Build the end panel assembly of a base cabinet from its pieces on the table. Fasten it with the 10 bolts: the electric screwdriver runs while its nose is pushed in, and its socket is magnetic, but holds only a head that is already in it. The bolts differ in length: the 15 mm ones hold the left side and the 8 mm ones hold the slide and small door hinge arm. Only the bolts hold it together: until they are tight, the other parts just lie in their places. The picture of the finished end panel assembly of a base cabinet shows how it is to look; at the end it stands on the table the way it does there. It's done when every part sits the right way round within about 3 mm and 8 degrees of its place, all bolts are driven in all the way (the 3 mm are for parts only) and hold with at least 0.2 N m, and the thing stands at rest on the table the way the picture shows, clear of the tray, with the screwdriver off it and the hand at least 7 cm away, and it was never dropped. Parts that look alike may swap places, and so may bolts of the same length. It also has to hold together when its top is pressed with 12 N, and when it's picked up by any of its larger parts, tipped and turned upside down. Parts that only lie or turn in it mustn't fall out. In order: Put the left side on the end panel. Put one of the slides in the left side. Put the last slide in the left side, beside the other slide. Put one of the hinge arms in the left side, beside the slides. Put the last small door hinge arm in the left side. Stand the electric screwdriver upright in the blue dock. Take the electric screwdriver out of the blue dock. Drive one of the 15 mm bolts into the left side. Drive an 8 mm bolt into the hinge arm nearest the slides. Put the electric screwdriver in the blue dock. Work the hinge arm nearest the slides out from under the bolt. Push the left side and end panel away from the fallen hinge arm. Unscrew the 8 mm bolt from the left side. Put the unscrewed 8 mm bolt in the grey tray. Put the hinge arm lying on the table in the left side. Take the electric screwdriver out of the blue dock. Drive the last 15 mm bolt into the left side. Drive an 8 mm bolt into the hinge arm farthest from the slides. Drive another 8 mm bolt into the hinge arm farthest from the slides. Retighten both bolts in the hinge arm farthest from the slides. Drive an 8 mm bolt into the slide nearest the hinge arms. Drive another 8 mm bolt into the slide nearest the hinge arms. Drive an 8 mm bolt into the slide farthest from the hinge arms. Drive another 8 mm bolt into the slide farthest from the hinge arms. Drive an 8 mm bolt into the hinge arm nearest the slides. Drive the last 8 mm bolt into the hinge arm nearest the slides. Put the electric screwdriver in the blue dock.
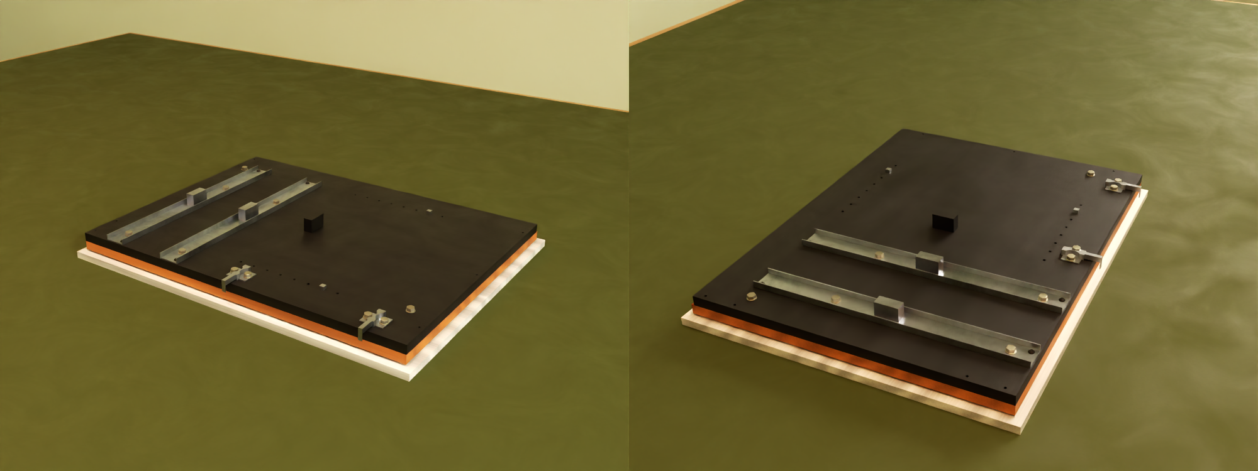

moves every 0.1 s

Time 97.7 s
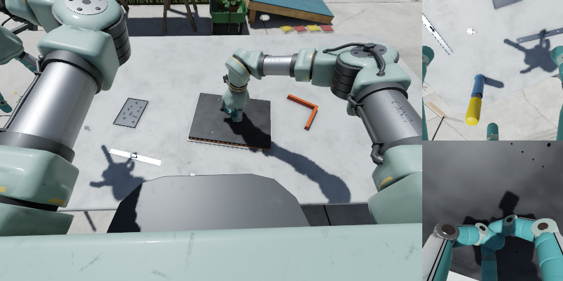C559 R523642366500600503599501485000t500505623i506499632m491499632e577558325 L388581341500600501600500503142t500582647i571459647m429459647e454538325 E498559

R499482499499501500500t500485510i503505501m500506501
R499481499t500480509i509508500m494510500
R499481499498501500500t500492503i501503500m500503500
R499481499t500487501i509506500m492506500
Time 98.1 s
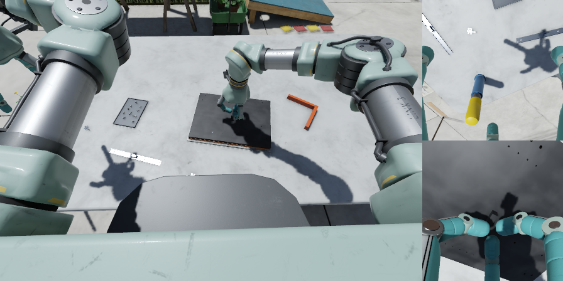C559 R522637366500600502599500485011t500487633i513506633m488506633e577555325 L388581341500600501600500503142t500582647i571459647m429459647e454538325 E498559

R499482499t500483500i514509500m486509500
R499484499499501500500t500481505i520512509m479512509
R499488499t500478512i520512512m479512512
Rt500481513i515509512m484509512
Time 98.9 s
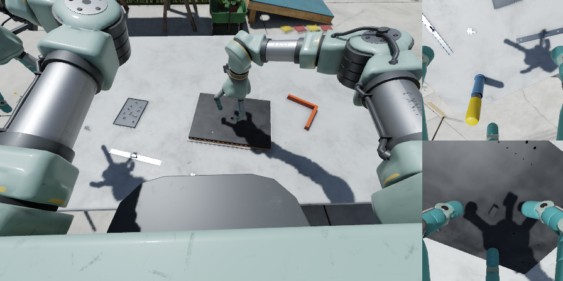C559 R522631366500600500599500484079t500453647i541524646m459524646e577552326 L388581341500600501600500503142t500582647i571459647m429459647e455538325 E498559

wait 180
Rt500505498i496498499m504498499
R501501498
R501503499t500508494i491495492m509495492
R501508499t500510491i488494486m512493486
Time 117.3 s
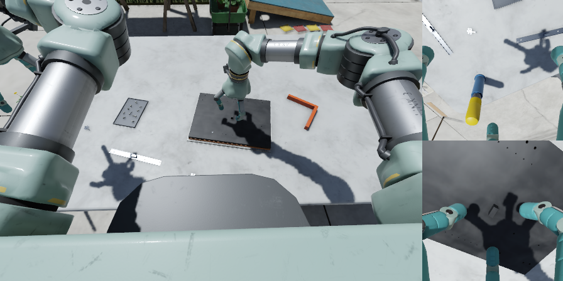C559 R522632366500600500599500484072t500457645i539522646m461522646e577552326 L388581341500600501600500503142t500582647i571459647m429459647e455538325 E498559

R502511499500499500500t500512488i489494488m511494488
R501514499t500511492i490495493m509495493
R501515499t500507495i495497498
R500516499m505497499
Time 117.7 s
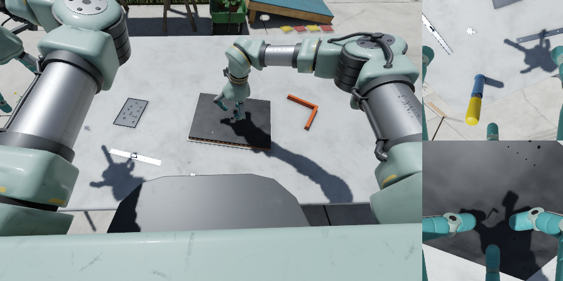C559 R522635366500600500599500484043t500470633i525515633m474515633e576555326 L388581341500600501600500503142t500582647i571459647m429459647e455538325 E498559

R500516500t500503499i496498499
R500516499t500498502i498499499m502499499
R500516499t500497501i494496498m506497498
R500513499t500502498i492495497m508495497
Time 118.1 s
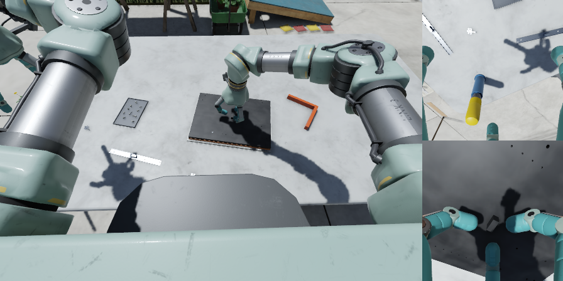C559 R522640366500600500599500485036t500472634i522513632m478513632e575558325 L388581341500600501600500503142t500582647i571459647m429459647e455538325 E498559

R500509499t500505496i492495496m508495496
Rm505497497
Rt500502501i505503503m495503503
hold
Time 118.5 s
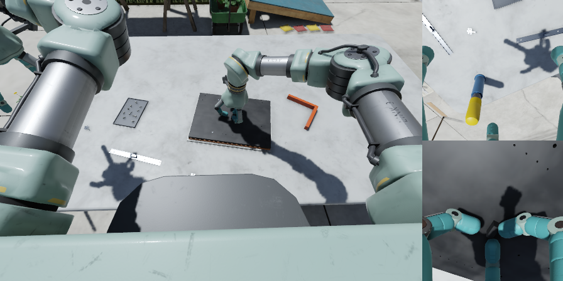C559 R522644366500600500599500485022t500476630i514508629m485508629e575560325 L388581341500600501600500503142t500582647i571459647m429459647e455538325 E498559

hold
hold
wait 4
R501500498
R500501498
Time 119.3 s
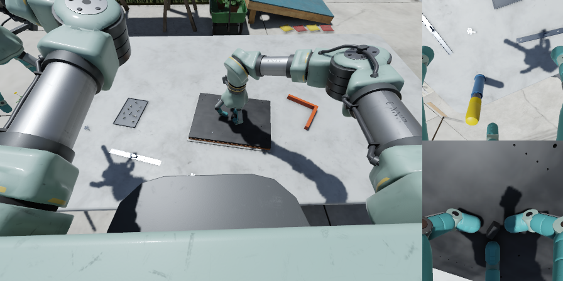C559 R522644366500600500599500485032t500476632i521512633m479512633e575560325 L388581341500600501600500503142t500582647i571459647m429459647e455538325 E498559

R500502498
R500503498
hold
hold
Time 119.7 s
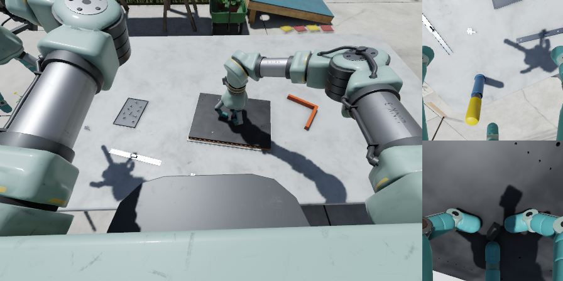C559 R522645366500600500599500484032t500476632i521512633m479512633e575560325 L388581341500600501600500503142t500582647i571459647m429459647e455538325 E498559

hold
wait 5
Rt500505500i497498500m503498500
Rt500506500i495497500m505497500
Rt500506500
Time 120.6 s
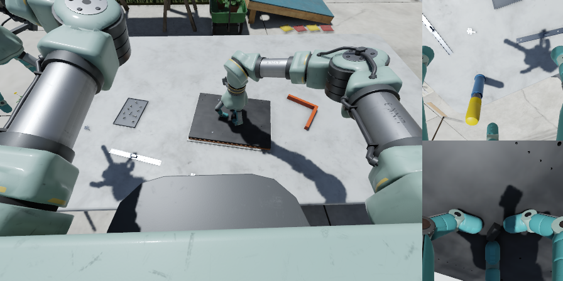C559 R522645366500600500599500485026t500479633i519511633m481511633e575561325 L388581341500600501600500503142t500582647i571459647m429459647e455538325 E498559

Rt500504500i495497500m505497500
Rt500503500i495497500m505497500
Rt500503500i495497500m505497500
Rt500504500i500500499m502499499
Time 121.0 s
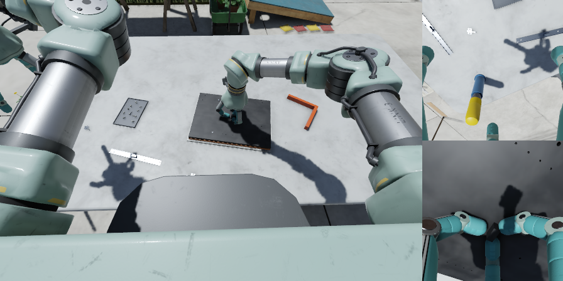C559 R522645366500600500599500484017t500483633i515508633m486508633e575561325 L388581341500600501600500503142t500582647i571459647m429459647e455538325 E498559

Rt500504500m500500499
Rt500504500
Rt500504500
Rt500504500
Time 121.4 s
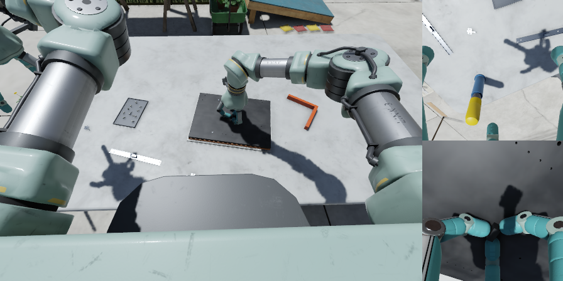C559 R522645366500600500599500485014t500489633i515509633m486508633e575561325 L388581341500600501600500503142t500582647i571459647m429459647e454538325 E498559

Rt500505500
Rt500500499i498499499m502499499
Rt500501498i495497497m505497497
Rt500503496i493495495m508496495
hold
Ri494497496m506497496
Ri495497497
hold
Rt500503498
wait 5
Ri494496496
Rt500508494i488493492m512493491
Rt500514490i481489485m519489484
R500497499t500515488i480488483m520488482
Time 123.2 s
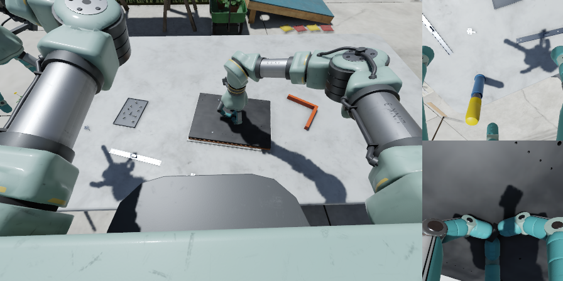C559 R522645366500600500599500484010t500491632i513508632m487507632e574561325 L388581341500600501600500503142t500582647i571459647m429459647e454538325 E498559

R500496499
R500495499
R500492499
R500491499
R500490499
